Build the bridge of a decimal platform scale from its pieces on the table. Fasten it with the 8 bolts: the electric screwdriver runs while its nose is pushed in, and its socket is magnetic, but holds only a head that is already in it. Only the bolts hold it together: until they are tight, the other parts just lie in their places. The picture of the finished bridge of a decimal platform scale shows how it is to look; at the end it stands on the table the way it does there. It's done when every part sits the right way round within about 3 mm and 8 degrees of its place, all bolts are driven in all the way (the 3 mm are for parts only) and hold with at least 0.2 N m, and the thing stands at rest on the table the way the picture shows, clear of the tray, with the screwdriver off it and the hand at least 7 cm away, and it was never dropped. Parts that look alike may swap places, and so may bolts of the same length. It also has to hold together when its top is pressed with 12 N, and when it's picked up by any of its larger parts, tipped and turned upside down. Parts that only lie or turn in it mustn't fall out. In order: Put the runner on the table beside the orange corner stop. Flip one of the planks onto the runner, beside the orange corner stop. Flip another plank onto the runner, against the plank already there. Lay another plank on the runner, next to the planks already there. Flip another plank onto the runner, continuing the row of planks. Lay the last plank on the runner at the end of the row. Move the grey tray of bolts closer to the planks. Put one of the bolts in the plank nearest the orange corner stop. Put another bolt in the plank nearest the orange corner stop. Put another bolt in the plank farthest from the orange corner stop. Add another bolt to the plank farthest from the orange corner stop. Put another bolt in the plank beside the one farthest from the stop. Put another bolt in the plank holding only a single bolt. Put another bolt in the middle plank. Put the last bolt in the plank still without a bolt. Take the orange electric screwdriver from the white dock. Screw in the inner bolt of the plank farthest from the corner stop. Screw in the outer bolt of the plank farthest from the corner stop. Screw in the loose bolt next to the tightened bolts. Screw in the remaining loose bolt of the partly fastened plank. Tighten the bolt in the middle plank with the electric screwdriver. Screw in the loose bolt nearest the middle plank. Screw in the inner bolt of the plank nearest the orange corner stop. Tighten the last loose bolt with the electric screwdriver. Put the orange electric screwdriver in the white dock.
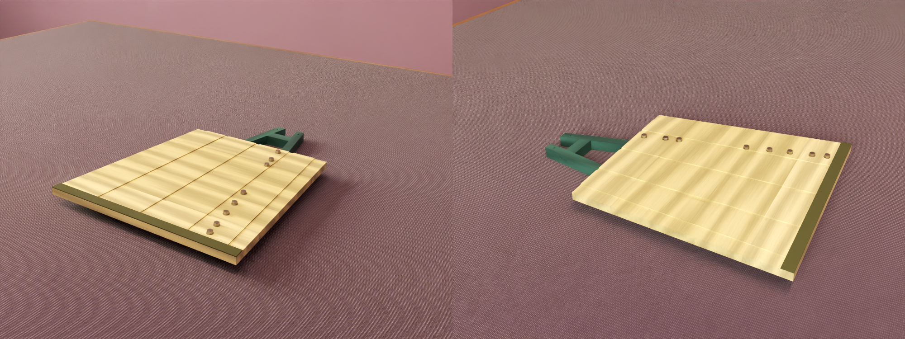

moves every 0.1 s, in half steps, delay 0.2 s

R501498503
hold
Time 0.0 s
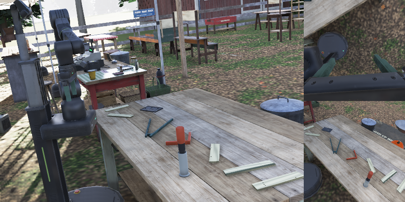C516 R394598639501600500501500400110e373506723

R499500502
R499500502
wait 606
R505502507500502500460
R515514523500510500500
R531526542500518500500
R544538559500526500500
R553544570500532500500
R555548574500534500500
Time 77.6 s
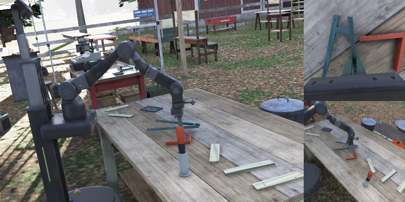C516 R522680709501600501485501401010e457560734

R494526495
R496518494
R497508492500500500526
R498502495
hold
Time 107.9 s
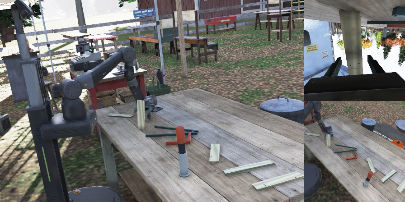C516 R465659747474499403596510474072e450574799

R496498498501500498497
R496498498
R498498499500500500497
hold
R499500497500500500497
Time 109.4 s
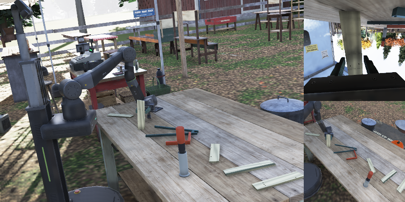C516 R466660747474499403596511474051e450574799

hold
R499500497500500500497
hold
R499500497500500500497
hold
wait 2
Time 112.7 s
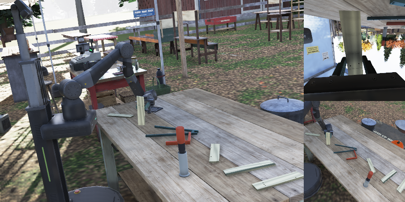C516 R466653752473506404596509474044e446567799

R508520593533506483500
R507520581535506484500
R506518565535504484500
R505516554536502486500
R503514544537502489500
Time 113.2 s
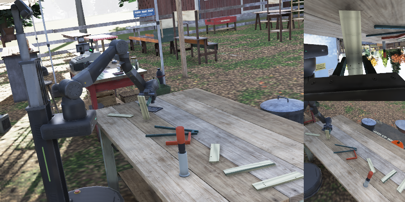C516 R468658777471536411595502470044e438562807

R504512538537502489500
R503512535537502487500
R503510535537502487500
R505510536537502489500
R505510536537502489500
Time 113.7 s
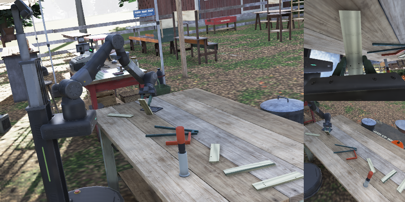C516 R470662789476566429595501469044e432553806

R505510536535502488500
R502508537535502488500
R504506538537502487500
R504504538537502487500
R505506536537502489500
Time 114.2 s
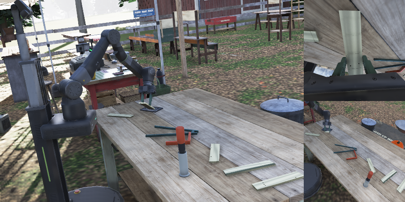C516 R472665799484588455594501467044e427544801

R506506538537502489500
R506504538536500486500
R503504535535500488500
R502502528529502490500
R504502520521502493500
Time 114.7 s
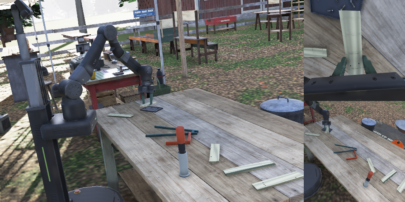C516 R473666810495599487594500466044e424536796

R503498512512500495500
R498498504
hold
hold
hold
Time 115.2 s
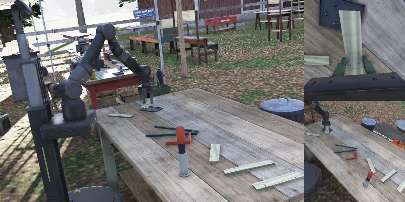C516 R474667814500600500594500466044e422534794

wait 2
B501497500
B504490500
B508481500
R500498496502500501500 B512472500
B515465500
B518458500
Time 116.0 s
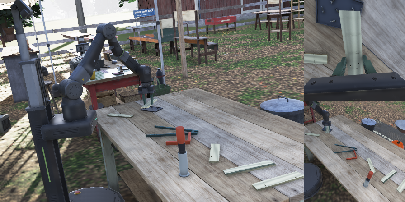C516 R476667810500600500594500466044e424534790

B520452500
R499498497 B522446499
B524442499
B526439500
B527437500
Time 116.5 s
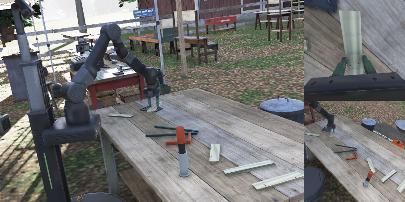C516 R486667786500600500594501466044e435534766

B527435500
B527436499
B527437499
B526440500
B524444500
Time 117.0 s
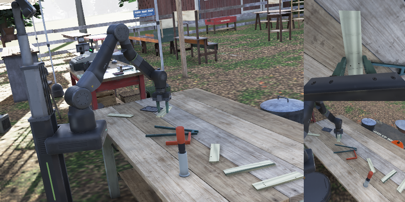C516 R501667752499600500594501466044e450534732

B521449500
B519454500
B516460500
B513468499
B510476500
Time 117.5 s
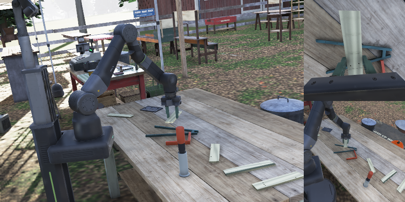C516 R514667722499600500594501465044e462534703

B507484500
hold
hold
hold
hold
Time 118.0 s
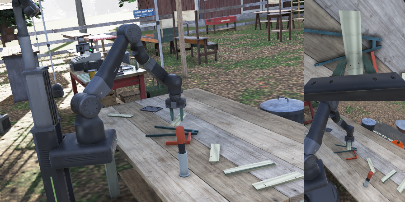C516 R519667710499600501594501465044e467534691

hold
hold
hold
hold
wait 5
R496508498
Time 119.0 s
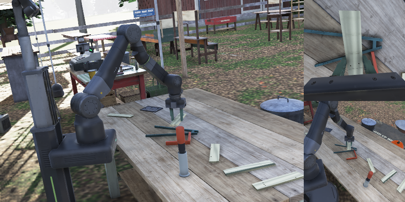C516 R519667711499600500594501465044e467534691

R494526499
R494538499500498500500
R495542497
R496538498
R496532498
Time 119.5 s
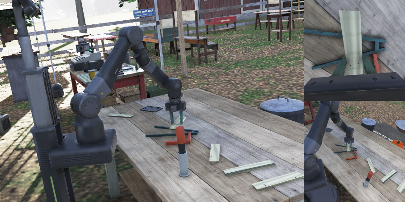C516 R518673711499600500594501466044e469537693

R498522499
R498510499
hold
hold
hold
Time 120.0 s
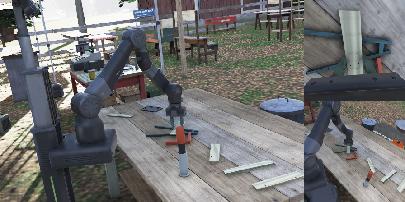C516 R518680711499600500594501466044e473542696

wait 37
R499500497
R504508493
R507516490
R505514494
R501510498
R498506499
